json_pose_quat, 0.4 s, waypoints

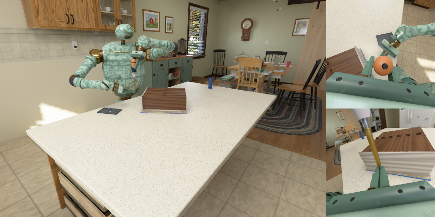R 506 -8 873, -1 95 -31, 100 1 0, 2. L 507 3 1056, 25 -45 -86, -88 -48 0, 35. Base. Camera 1854 -268 1240, -88 33 -35, 35 94 0
{"right": {"position": [0.506, -0.008, 0.873], "rotation": [0.416, -0.571, -0.574, -0.414], "gripper": 0.002}, "left": {"position": [0.507, 0.003, 1.056], "rotation": [0.137, 0.830, -0.490, 0.231], "gripper": 0.035}, "base": [0.000, 0.000, 0.000]}

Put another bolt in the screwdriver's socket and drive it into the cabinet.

{"right": {"position": [0.506, -0.010, 0.875], "rotation": [0.416, -0.570, -0.574, -0.414], "gripper": 0.004}, "left": {"rotation": [0.133, 0.833, -0.485, 0.233], "gripper": 0.000}, "base": [0.000, 0.000, -0.001]}
